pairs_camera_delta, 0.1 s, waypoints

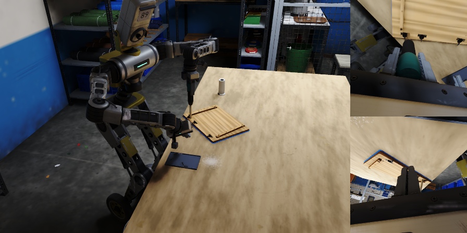R 58 88 1438, 41 33 85, -90 29 33, 2. L 82 -134 1607, 4 86 52, 34 47 -81, 36. Base. Camera 888, -4 -86 -51

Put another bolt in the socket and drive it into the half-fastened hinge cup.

R: position x=+32 y=-39 z=+56 rotation rx=+35.3 ry=+10.5 rz=+6.9 grip=-2 | L: position x=+0 y=+2 z=+1 rotation rx=-0.1 ry=+0.0 rz=+0.0 grip=-10 | base forward=+0 left=+0 turn_left=+0.0
